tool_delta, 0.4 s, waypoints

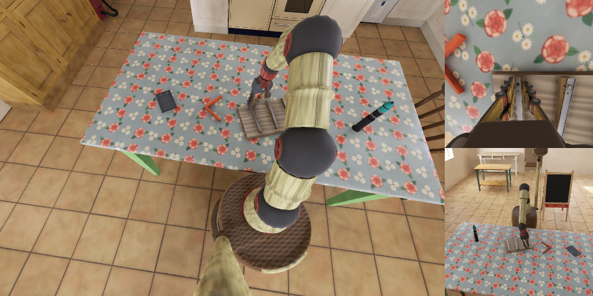R 174 817 637, -18 98 -4, 96 18 22, 20. Base. Camera 1623, 0 92 40, 100 0 0

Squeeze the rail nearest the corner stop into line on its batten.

R500500500500500500494 B500500500
